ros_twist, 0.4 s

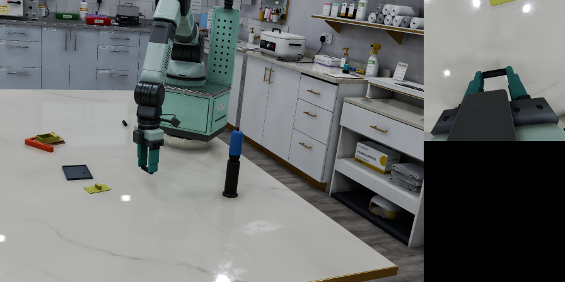R 482 76 66, -3 2 -100, -49 -87 -1, 48. Camera 1778 732 598, -90 -32 -29, -36 93 10

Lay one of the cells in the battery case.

twist: {linear: {x: -0.059, y: -0.214, z: 0.023}, angular: {x: -0.01, y: 0.01, z: -0.62}}
gripper: {position: 0.045}
